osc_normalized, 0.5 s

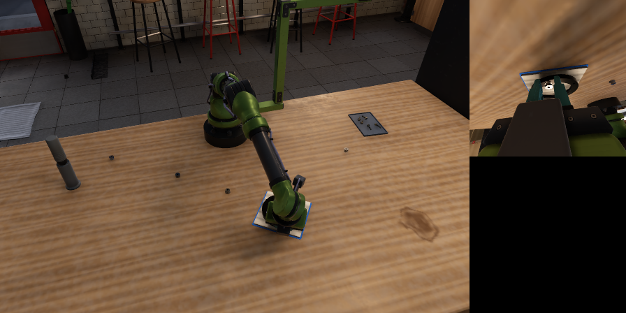R 487 43 33, -42 19 -89, -49 -87 5, 26. Camera 1023 -227 782, -74 19 -65, 26 96 -2

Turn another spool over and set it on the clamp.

[-0.067, -0.028, 0.234, -0.069, -0.133, -0.092, 0.36]
